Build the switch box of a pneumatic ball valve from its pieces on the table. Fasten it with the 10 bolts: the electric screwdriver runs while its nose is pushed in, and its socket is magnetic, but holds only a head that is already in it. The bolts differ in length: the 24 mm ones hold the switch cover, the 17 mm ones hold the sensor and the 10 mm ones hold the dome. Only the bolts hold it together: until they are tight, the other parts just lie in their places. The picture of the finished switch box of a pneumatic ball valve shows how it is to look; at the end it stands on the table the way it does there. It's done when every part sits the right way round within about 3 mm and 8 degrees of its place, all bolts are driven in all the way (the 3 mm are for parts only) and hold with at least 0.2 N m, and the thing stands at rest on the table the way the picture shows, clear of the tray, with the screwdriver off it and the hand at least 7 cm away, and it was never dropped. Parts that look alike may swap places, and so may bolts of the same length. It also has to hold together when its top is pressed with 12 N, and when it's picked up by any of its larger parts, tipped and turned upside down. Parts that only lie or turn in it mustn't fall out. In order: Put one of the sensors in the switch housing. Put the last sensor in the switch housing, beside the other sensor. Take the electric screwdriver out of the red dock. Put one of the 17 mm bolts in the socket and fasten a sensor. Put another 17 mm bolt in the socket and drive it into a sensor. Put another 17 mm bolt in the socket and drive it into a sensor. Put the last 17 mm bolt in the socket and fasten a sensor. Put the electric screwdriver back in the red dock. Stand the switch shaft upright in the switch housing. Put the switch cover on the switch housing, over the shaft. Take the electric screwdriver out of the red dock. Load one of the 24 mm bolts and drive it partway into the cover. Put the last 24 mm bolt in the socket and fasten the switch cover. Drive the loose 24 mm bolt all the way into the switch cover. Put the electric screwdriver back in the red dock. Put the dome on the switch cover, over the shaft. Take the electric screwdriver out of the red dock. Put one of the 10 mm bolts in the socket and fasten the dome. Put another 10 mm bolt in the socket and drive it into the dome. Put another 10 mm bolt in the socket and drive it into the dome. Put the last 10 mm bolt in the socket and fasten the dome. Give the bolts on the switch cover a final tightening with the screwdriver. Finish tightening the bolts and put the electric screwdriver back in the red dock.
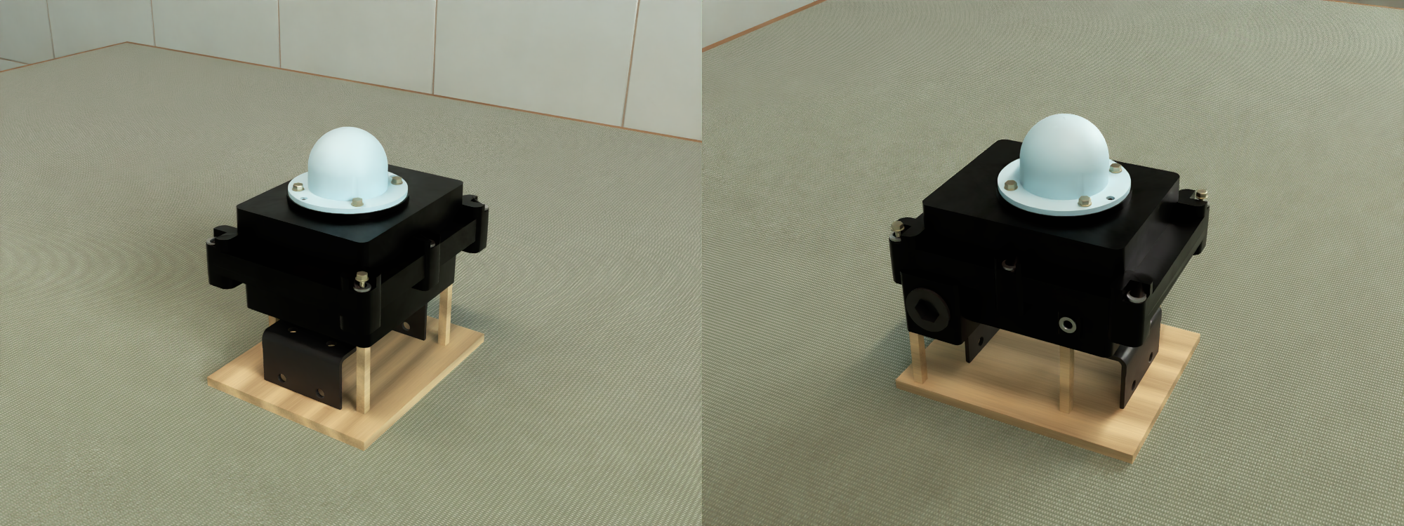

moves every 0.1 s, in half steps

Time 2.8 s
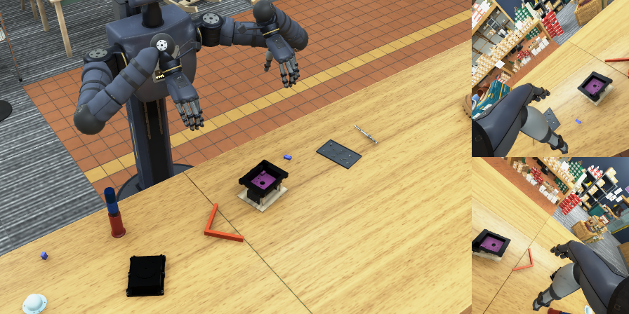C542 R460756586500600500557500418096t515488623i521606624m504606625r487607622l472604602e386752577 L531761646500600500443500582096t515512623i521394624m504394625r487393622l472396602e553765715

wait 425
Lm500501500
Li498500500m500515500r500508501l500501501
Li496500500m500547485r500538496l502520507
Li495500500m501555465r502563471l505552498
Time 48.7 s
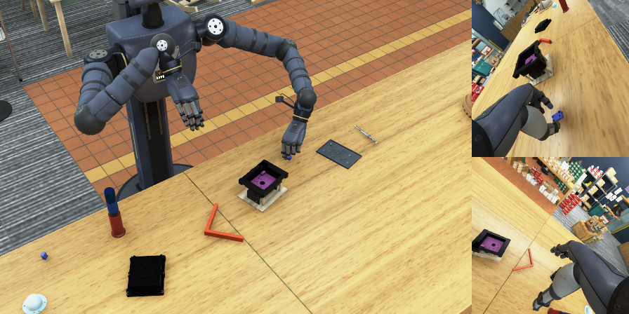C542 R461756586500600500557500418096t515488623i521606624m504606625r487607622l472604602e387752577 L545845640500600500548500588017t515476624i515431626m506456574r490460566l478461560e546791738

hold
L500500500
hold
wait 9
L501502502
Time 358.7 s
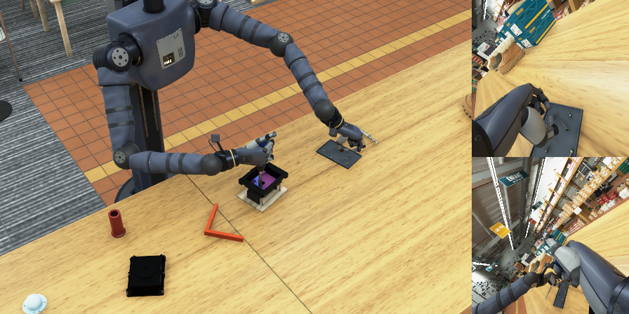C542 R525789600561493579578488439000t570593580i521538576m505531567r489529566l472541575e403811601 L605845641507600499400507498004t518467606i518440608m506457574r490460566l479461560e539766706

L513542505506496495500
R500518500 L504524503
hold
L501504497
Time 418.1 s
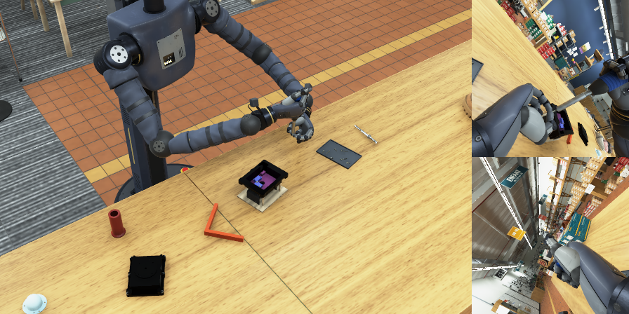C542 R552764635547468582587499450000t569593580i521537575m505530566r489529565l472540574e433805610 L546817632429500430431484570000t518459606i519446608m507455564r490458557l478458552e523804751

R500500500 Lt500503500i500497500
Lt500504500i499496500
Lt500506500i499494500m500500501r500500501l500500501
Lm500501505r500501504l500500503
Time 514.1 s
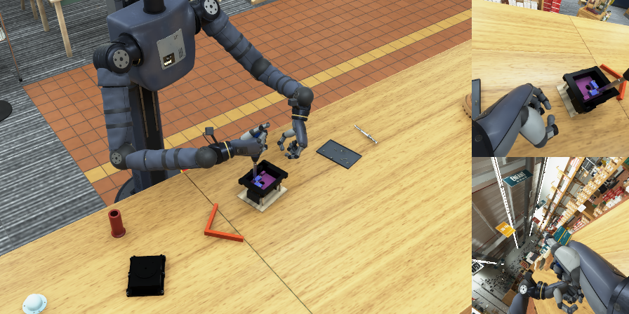C542 R520786608557490581580488442000t569593580i522536574m505529565r489528564l472540574e398815604 L538832626432570478440465572004t517467606i518439608m506457574r490460566l479461559e521806725

R500504500
R498504501
hold
R500502500
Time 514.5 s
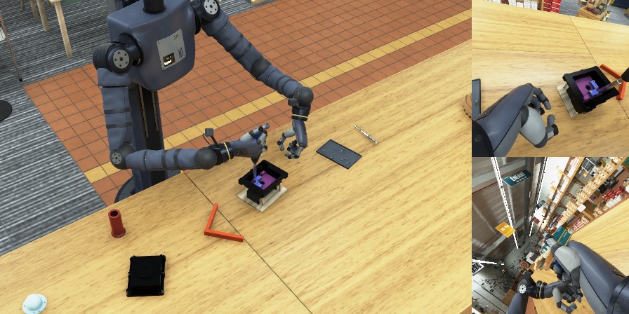C542 R519787608557490581580488442000t569593580i522536574m505529565r489528564l472540574e398815605 L538832626432570478440465572004t517467606i518439608m506457574r490460566l479461559e521806725

hold
R500502500
hold
hold
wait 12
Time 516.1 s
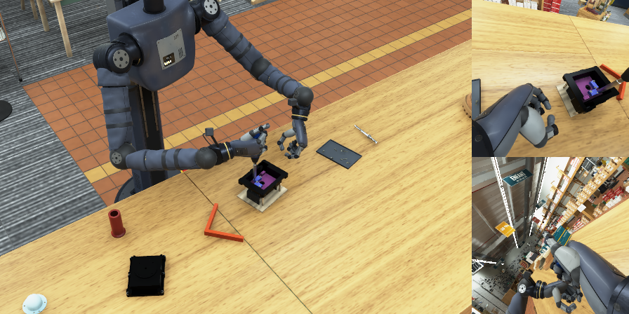C542 R519787608557490581580488442000t569593580i522536574m505529565r489528564l472540574e398815605 L538832626432570478440465572004t517467606i518439608m506457574r490460566l479461559e521806725

hold
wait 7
R500506500
R501512502
R503514501
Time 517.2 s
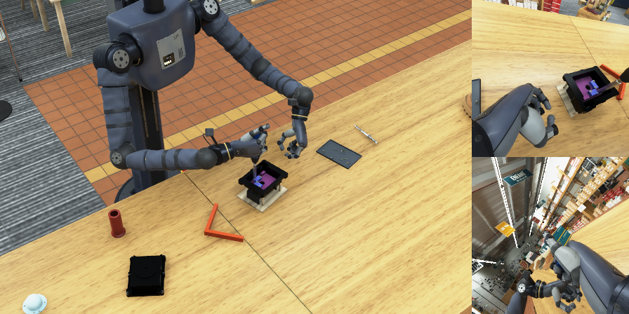C542 R520788608557490581580487442000t569593580i522536574m505529565r489528564l472540574e398815605 L538832626432570478440465572004t517467606i518439608m506457574r490460566l479461559e521806725

R503514501
R503514501
R503514501
hold
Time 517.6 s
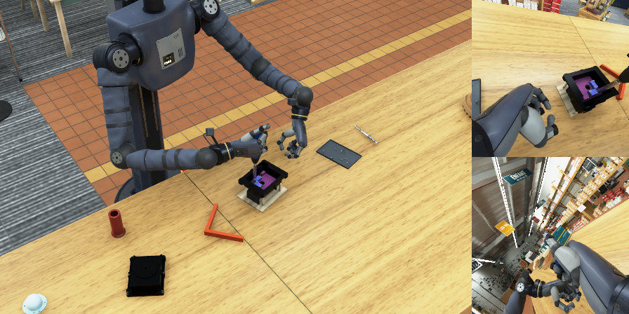C542 R520788609557492582580487442000t569593580i522536574m505529565r489528564l472540574e399815605 L538832626432570478440465572004t517467606i518439608m506457574r490460566l479461559e521806725

R502514499
hold
hold
hold
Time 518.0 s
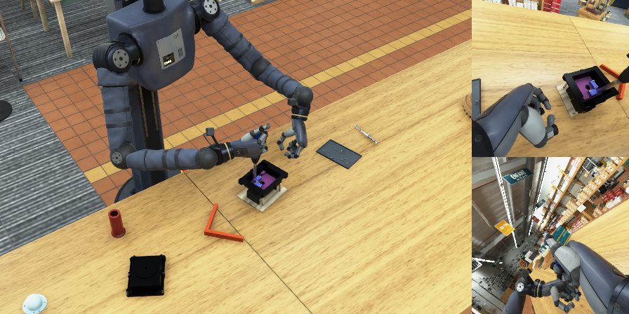C542 R520788609557492582581487442000t569593580i522536574m505529565r489528564l472540574e399815605 L538832626432570478440465572004t517467606i518439608m506457574r490460566l479461559e521806725

hold
Re513522538
hold
R502514499
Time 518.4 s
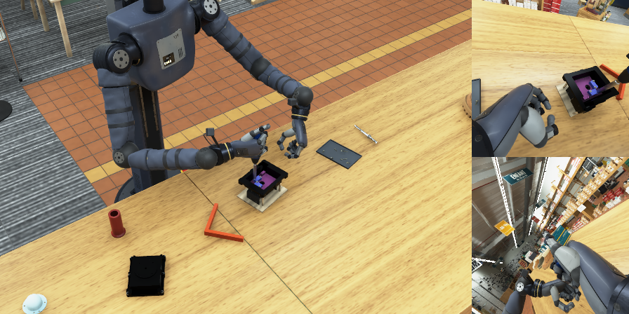C542 R520788609557492582581487442000t569593580i522536574m505529565r489528564l472540574e400817608 L538832626432570478440465572004t517467606i518439608m506457574r490460566l479461559e521806725

hold
hold
R501514497
hold
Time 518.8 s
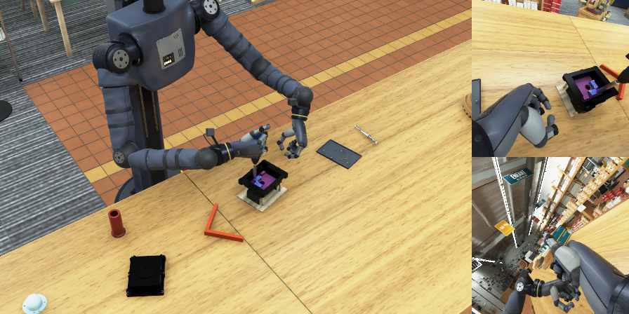C542 R520789609557492582581487442000t569593580i522536574m505529565r489528564l472540574e400817609 L538832626432570478440465572004t517467606i518439608m506457574r490460566l479461559e521806725

hold
hold
hold
hold
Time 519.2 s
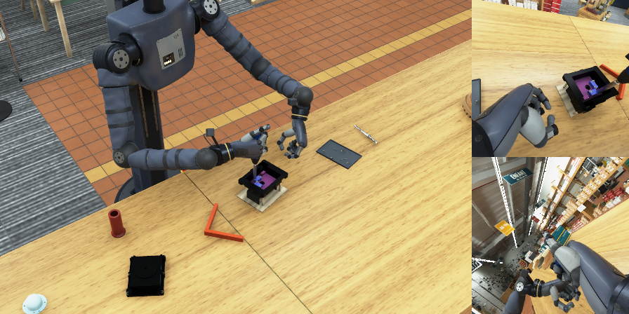C542 R520789609557492582581487442000t569593580i522536574m505529565r489528564l472540574e400817609 L538832626432570478440465572004t517467606i518439608m506457574r490460566l479461559e521806725

R502514499
hold
hold
hold
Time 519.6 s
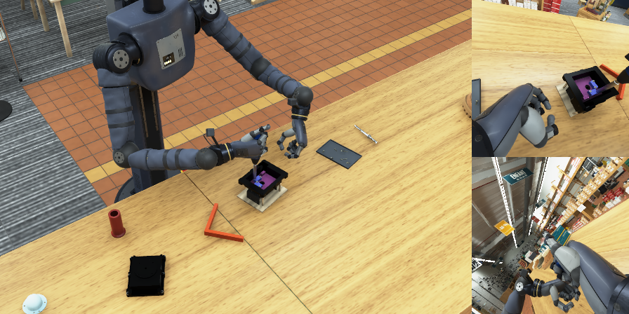C542 R520789609557492582581487442000t569593580i522536574m505529565r489528564l472540574e400817609 L538832626432570478440465572004t517467606i518439608m506457574r490460566l479461559e521806725

hold
R499514498
hold
hold
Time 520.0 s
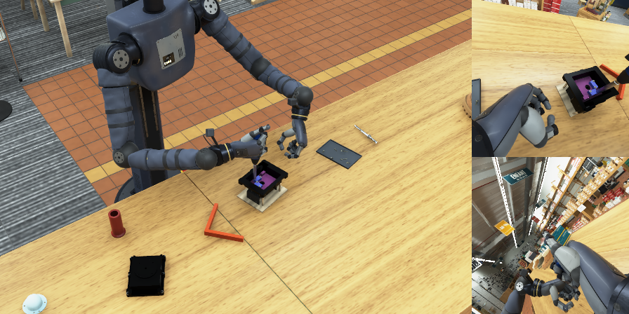C542 R520789609557492582581487442000t569593580i522536574m505529565r489528564l472540574e400817609 L538832626432570478440465572004t517467606i518439608m506457574r490460566l479461559e521806725

hold
R502514499
hold
R502514499
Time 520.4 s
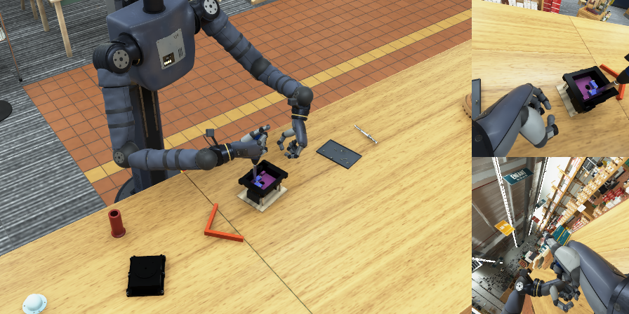C542 R520789609557492582581487442000t569593580i522536574m505529565r489528564l472540574e400817609 L538832626432570478440465572004t517467606i518439608m506457574r490460566l479461559e521806725

hold
R501514497
hold
hold
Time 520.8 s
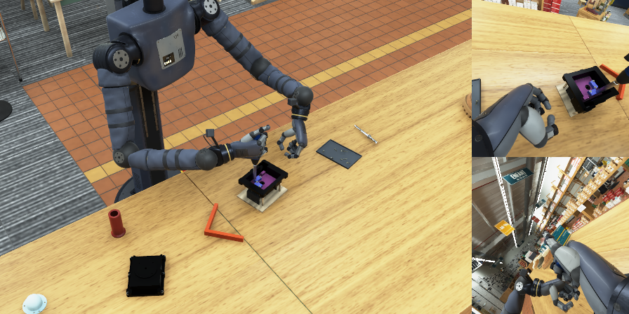C542 R520789609557492582581487442000t569593580i522536574m505529565r489528564l472540574e400817609 L538832626432570478440465572004t517467606i518439608m506457574r490460566l479461559e521806725

hold
hold
R502514499
hold
